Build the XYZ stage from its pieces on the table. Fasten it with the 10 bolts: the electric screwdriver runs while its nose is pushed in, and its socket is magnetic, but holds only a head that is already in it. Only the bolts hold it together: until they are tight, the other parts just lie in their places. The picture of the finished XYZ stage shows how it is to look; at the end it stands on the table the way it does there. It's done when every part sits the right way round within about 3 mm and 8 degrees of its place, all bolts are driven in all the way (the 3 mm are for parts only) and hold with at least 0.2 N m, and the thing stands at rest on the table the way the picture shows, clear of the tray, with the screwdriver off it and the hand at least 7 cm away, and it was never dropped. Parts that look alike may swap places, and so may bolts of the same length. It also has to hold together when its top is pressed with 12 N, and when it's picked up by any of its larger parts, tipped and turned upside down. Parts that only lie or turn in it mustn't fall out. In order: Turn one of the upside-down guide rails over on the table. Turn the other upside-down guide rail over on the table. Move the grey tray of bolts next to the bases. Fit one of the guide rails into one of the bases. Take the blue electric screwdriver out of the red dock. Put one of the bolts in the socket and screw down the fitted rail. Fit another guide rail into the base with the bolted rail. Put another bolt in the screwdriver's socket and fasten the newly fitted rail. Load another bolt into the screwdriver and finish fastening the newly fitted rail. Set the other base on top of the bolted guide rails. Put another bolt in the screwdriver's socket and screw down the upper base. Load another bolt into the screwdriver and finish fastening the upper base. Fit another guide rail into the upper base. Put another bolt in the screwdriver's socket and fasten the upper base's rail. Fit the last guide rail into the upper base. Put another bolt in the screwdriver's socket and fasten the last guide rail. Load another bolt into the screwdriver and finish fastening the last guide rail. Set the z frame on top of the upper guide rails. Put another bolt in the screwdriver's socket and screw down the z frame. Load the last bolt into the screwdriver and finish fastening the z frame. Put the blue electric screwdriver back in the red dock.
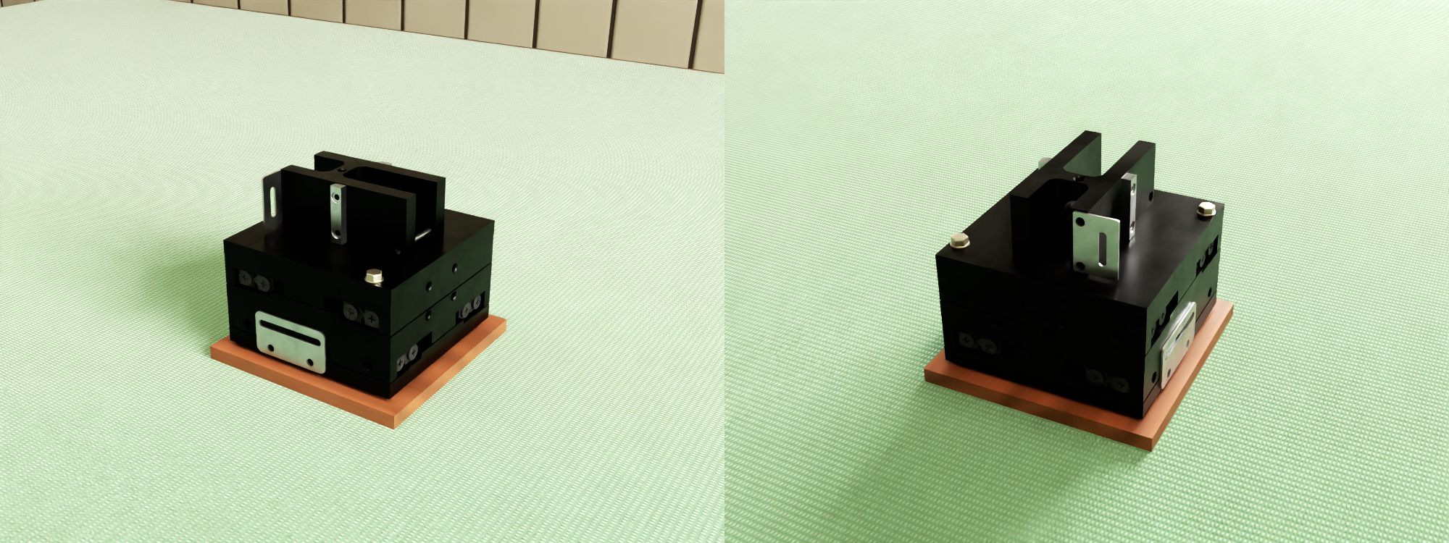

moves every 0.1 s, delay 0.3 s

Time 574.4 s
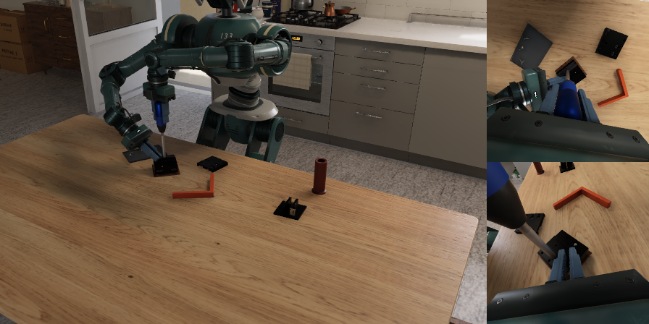C527 R424686625572562469459502409008e367637716 L429653633503600498581496442035e496589604

R504486500504504501540 L529484477507470505500
R512484502512509502540 L534486474509466505500
R520486505519515503540 L535488473509465505500
R526491505524521504540 L532489474510467504500e555501496
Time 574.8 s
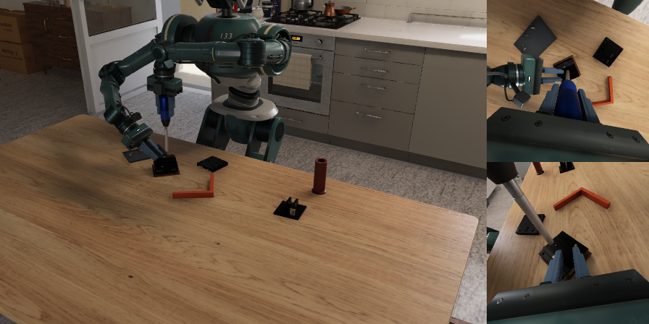C527 R424684625571563469458503409024e366636716 L435645628498600502594503466035e505586601

R529496506526525504540 L530489475510468504500
R531497506526527505540 L530488475511469503500
R530497506526528506540 L531488476512469502500
R531495506525530507536 L532487475513469501500
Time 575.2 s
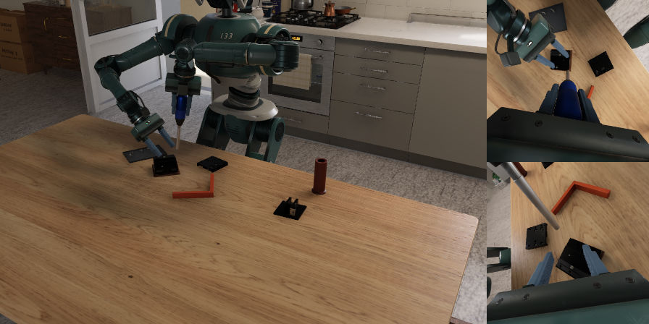C527 R434680628559576473434527430065e365626708 L451640616485598514597512523035e535587597

R532495507523533508500 L533487475514468501500
R533496508522535510500 L534487475515468501500
R534496508521537511500 L534488474516469500500
R535496508518539512500 L528490478514474499500
